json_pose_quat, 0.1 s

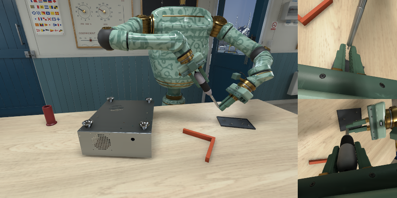R 418 -23 214, 13 59 -80, 22 77 60, 31. L 440 79 92, -13 -65 -75, -98 20 0, 9. Base. Camera 980 -356 364, -92 15 -35, 16 99 -1
{"right": {"position": [0.418, -0.023, 0.214], "rotation": [0.025, 0.125, 0.940, 0.316], "gripper": 0.031}, "left": {"position": [0.440, 0.079, 0.092], "rotation": [0.274, 0.592, -0.725, 0.222], "gripper": 0.009}, "base": [0.000, 0.000, 0.000]}

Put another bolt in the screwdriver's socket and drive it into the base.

{"right": {"position": [0.417, -0.028, 0.222], "rotation": [0.026, 0.125, 0.940, 0.317], "gripper": 0.000}, "left": {"position": [0.440, 0.086, 0.094], "rotation": [0.270, 0.592, -0.726, 0.221], "gripper": 0.010}}
